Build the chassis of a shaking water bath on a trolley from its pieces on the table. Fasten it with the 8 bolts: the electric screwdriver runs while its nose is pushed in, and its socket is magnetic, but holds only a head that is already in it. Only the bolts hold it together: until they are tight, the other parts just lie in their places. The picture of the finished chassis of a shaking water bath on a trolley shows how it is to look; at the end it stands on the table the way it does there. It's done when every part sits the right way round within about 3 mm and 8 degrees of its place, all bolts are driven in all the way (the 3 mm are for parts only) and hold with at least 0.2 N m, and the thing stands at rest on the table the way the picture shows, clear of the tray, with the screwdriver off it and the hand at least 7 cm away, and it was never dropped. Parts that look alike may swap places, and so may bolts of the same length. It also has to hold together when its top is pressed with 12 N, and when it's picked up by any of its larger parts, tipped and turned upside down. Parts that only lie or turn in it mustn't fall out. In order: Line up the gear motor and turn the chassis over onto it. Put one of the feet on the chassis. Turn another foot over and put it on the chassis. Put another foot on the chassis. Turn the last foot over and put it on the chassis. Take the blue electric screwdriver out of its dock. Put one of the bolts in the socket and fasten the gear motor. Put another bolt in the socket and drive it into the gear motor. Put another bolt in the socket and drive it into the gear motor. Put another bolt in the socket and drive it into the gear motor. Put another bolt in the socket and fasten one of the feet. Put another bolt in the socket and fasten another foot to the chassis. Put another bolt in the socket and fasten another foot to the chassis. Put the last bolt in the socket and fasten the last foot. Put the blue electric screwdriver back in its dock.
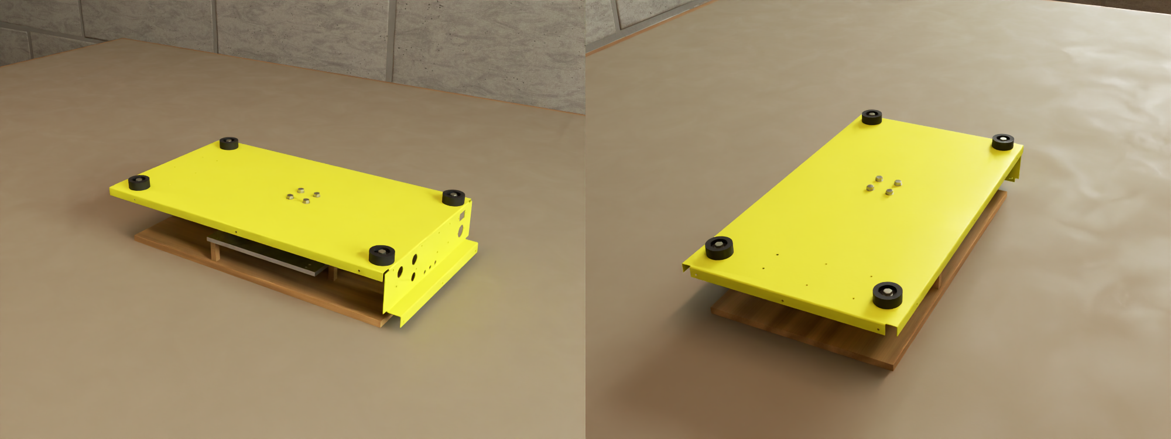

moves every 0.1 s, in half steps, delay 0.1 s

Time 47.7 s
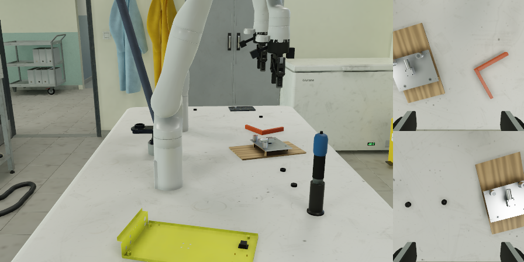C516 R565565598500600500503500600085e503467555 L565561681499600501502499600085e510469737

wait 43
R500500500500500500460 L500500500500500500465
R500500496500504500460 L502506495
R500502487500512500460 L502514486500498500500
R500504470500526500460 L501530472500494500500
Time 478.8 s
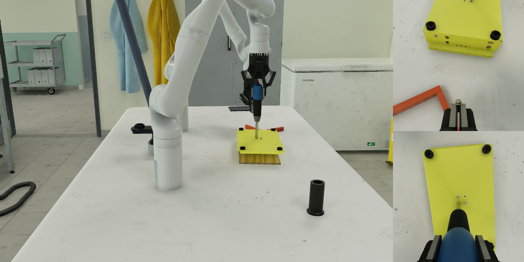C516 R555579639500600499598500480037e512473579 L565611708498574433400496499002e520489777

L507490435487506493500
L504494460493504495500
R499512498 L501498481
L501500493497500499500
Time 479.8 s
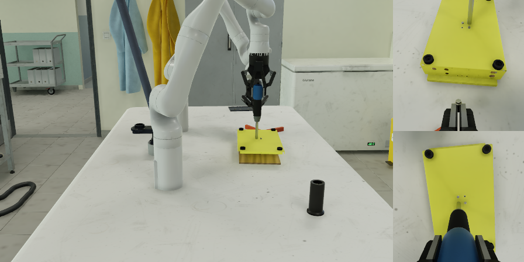C516 R555579639500600499598500480037e512473579 L566610697498569428400499502002e523493779

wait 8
R499510498
R500506500
R500500500
R500496500
R500490500
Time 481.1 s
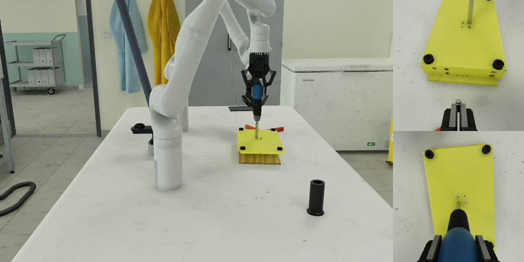C516 R555578639500600499598500480037e512473579 L566610697498569428400499502002e523492779

R502484499
R501474502
R500466504503500501500
R500468513509500500500
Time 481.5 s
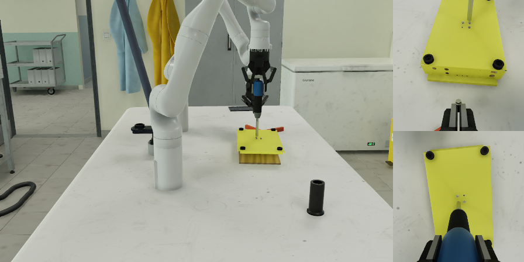C516 R555574640500600500598500480037e511472578 L566610697498569428400499502002e523492779

R507468519517500498500
R511472530527500500500
R515474537534500500500
R515474542537500501500
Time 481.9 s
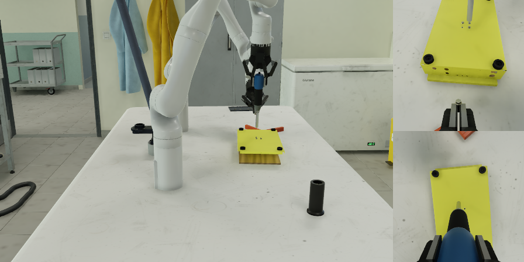C516 R557568646500598518598503480037e508470572 L566610697498569428400499502002e523492779

R513476543538500500500
R513478543538500500500
R514474540538502498500
R513478534531502499500
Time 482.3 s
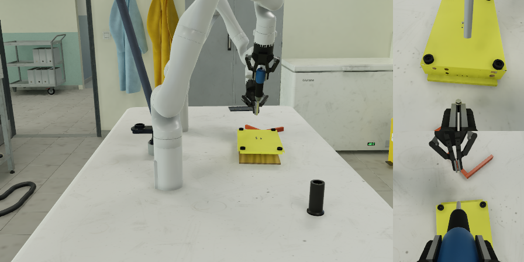C516 R560563655501590544598508481037e508469565 L566610697498569428400499502002e523493779

R510484528524500499500
R507492521516500501500
R503498514512500501500
R500500509
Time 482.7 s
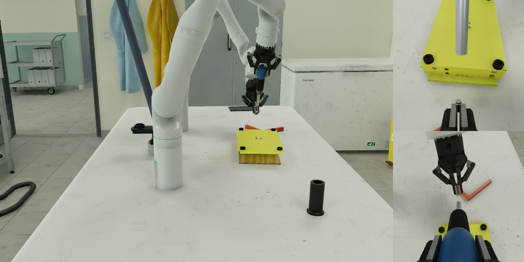C516 R561562660501583556598510483037e509469562 L566610697498569428400499502002e523492779

R500500504
hold
hold
hold
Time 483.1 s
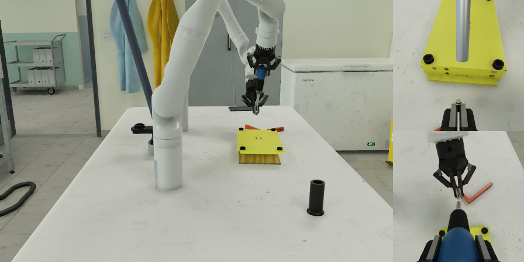C516 R561562661501583556598510483037e510469562 L566610697498569428400499502002e523492779

hold
hold
R500498500
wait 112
R501500502
R501508506
R502518512
R503528519
R506530524
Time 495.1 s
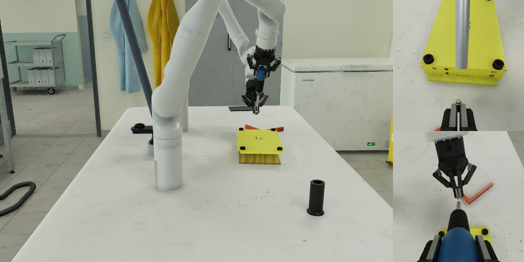C516 R562565662501583556598510483037e513471563 L566610697498570428400499502002e523492779

R504526521
R503518514
R503510510 L500498500
R501504506
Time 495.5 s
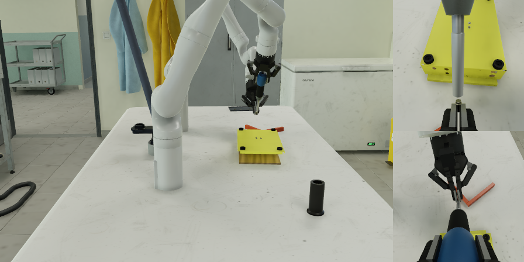C516 R563570667501583556598511483037e516473566 L566610697498570428400499502002e523492779

R502500504
R501500502 L500500500
hold
hold
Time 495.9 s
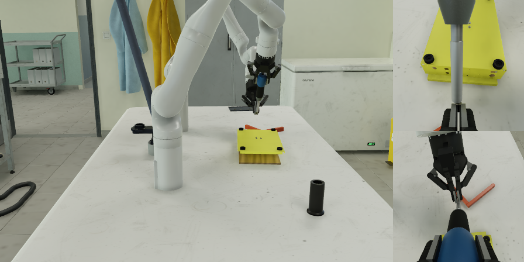C516 R563571667501583556598510483037e517473566 L566610698498570428400499502002e523492779

R498500501
hold
hold
hold
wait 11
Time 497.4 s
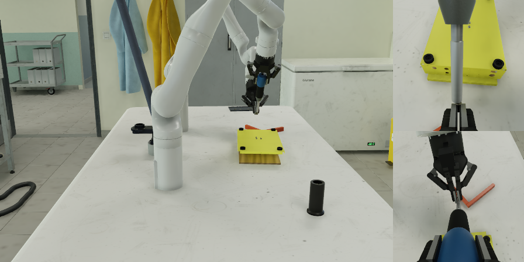C516 R563571667501583556598510482037e516473566 L566610698498570428400499502002e523492779

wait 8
R497502504503500501500
R495502507
hold
R496502505501500502500
R499502503503512510500
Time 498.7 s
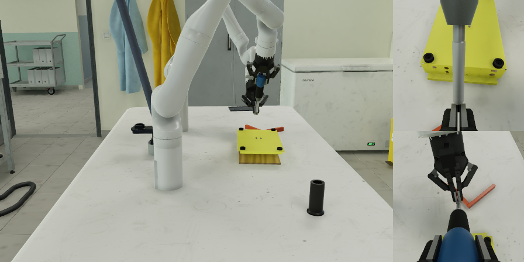C516 R562571668502582557598510482037e516473567 L566610698498570428400499502002e523492779

R501504502501526520500
R501504502501534524500
R501502502502536526500
R501502502502536526500
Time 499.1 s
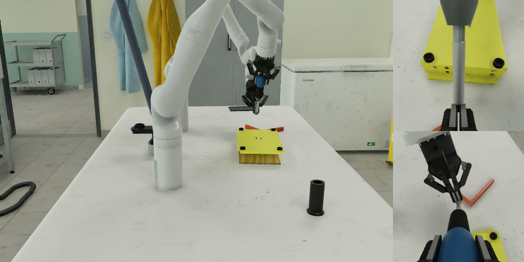C516 R562571668501582557590524464037e515472568 L566610698498570429400499502002e523492779

R499500503500536525500
R497500504501536524500
R499502503501536524500
R501502502502536526500
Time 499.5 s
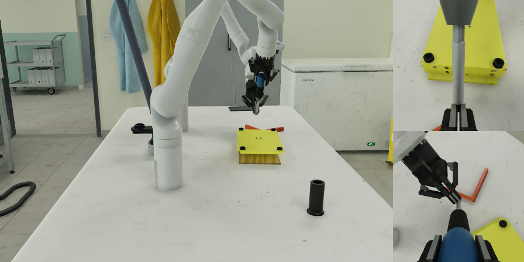C516 R563571668501582557571539442037e513472570 L566610698498570429400499502002e523492779

R499502503502536526500
R499502503501536524500
R499500503500536525500
R500500500502536526500
